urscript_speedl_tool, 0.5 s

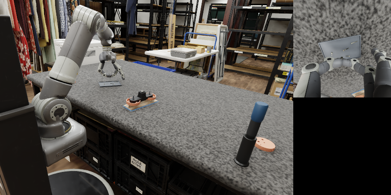R -233 371 1179, 9 99 -9, 99 -7 14, 0, tips 0 -10 157, 30 95 176, 0 7 160, -30 95 176. Base. Camera 427, 3 40 92, 100 -7 0

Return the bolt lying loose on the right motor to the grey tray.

speedl(in_tool([0.038, -0.028, 0.048, -0.02, 0.00, -0.08]), a=5)
rq_move(255)
set_thumb([0.000, 0.000, 0.000])
set_index([0.000, 0.012, -0.007])
set_middle([0.000, 0.000, 0.000])
set_ring([0.000, 0.012, -0.007])
set_base([0.000, 0.000, 0.000])
